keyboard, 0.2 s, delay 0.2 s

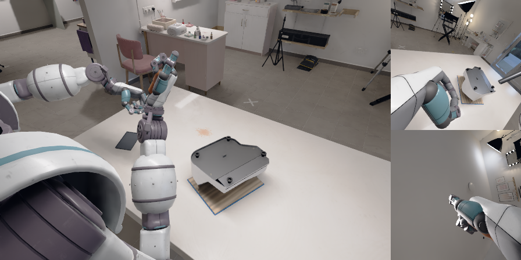R -148 243 675, -46 -84 29, 85 -32 41, 0, tips 84 117 98, 32 52 88, 7 55 85. L -248 565 812, 36 62 -70, -78 -22 -59, 0, tips 24 -50 132, 28 -65 135, 9 -54 84. Base. Camera 884, -1 63 78, 100 1 0

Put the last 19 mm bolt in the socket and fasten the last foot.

R> a9 f16 w9 i1 q1 l1 L> d6 r11 s9 k1 e2 j1
